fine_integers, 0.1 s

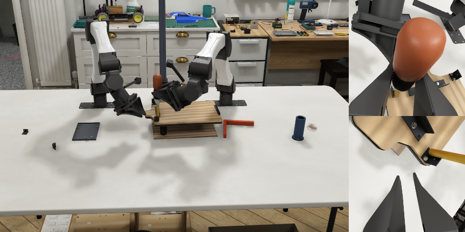R 377 -93 105, 22 56 -80, 34 73 60, 17. L 394 -37 210, -31 -84 -45, -94 33 3, 29. Camera 1876 -40 835, -90 5 -44, 5 100 0
37730,-9278,10519,6068,28261,9501,1749,39438,-3733,20976,12407,-17190,7228,2929

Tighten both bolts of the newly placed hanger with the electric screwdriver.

37731,-9282,10520,6096,28257,9509,1807,39446,-3665,21202,12377,-17155,7280,1923
